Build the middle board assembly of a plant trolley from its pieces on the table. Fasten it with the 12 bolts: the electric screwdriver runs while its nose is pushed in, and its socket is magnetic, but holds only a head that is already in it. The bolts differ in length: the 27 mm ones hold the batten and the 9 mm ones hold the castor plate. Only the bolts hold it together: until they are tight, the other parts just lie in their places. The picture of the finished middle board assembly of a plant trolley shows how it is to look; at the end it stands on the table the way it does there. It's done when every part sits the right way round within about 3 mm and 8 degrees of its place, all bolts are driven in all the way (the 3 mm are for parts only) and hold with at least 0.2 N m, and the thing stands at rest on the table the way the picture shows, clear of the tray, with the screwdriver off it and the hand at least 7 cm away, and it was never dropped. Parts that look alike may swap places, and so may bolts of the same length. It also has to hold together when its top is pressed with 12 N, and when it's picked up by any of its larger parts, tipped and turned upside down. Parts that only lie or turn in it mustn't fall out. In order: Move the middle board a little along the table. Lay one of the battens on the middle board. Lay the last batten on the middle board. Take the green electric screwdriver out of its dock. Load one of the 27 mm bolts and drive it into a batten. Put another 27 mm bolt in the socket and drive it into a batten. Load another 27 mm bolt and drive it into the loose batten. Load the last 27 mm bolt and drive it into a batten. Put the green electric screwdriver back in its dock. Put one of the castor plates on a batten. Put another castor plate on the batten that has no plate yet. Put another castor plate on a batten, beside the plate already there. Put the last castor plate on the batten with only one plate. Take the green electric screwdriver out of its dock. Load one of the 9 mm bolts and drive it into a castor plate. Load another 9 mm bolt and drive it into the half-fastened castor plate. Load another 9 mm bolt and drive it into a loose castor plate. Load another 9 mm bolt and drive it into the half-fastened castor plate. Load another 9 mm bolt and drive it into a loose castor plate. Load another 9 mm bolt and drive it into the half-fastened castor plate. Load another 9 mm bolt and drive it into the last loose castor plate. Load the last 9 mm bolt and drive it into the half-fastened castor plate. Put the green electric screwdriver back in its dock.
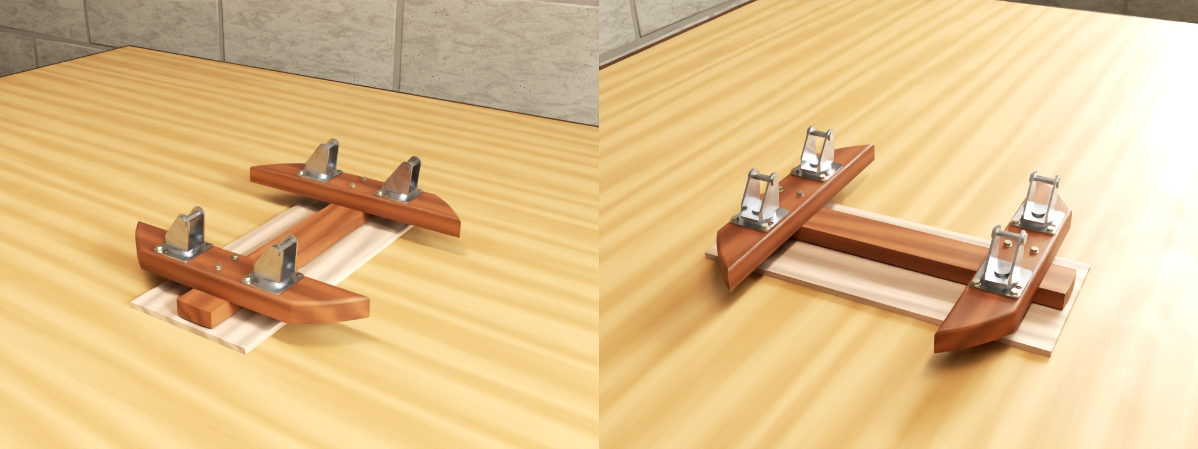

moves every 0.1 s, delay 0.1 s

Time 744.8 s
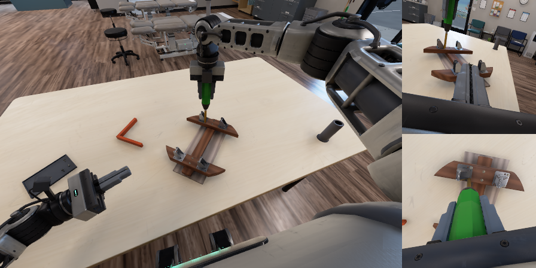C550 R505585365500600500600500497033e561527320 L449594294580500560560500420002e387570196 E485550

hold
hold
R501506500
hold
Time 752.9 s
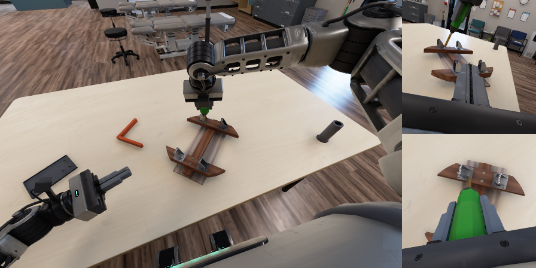C551 R503585351505592540600494500033e570522318 L449595294580500560560500420002e387570195 E485550

R501483507493500501500
R501478509491500501500
R497473505490500502500
R492472499491500502500
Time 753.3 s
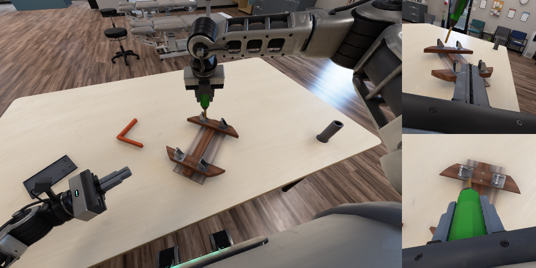C551 R503578354504596529600496500033e570520318 L449595294580500560560500420002e387570195 E485550

R485475488492499501500
R478479477493499500500
R471481467495499500500e478487501
R466483461496499501500
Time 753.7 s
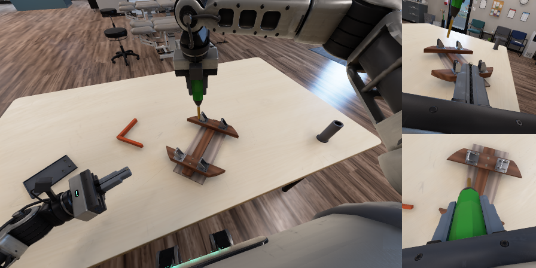C551 R495568348502598517600497502033e565516318 L449595294580500560560500420002e387570195 E485550

R465485459496499501500
R465486459495499500500
R466485459496498500500
R466484459496498501500
